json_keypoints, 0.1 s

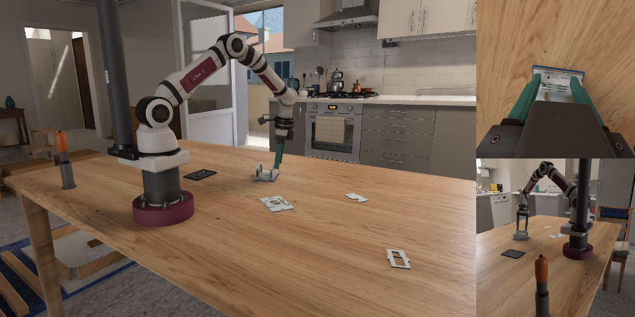R 463 -89 59, 2 17 -99, -92 -38 -8, 50. Camera -507 -701 372, 74 62 -25, 63 -77 -3
{"arm": {"points": [461.2, -109.3, 177.3, 495.5, -75.5, 62.0, 431.5, -102.3, 56.2]}}

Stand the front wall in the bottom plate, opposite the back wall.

{"arm": {"points": [457.1, -105.5, 175.9, 488.2, -76.7, 59.4, 430.7, -100.1, 54.9]}}
